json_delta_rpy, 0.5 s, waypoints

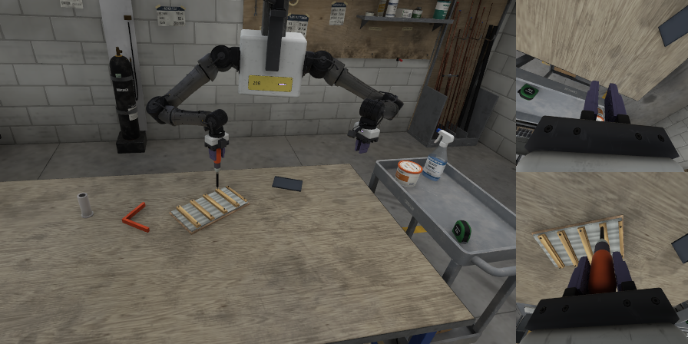R 349 -232 214, 1 1 -100, -67 74 0, 35. L 447 370 334, 0 0 -100, -88 -47 0, 14. Base. Camera 1647 -128 969, -84 5 -54, 2 100 6

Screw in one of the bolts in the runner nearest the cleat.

{"right": {"position": {"x": 0.0, "y": -0.1, "z": -7.3}, "grip": 0.00}, "left": {"position": {"x": 0.0, "y": 0.0, "z": -0.3}}, "base": {"forward": 0.2, "left": 0.0, "turn_left": 0.0}}
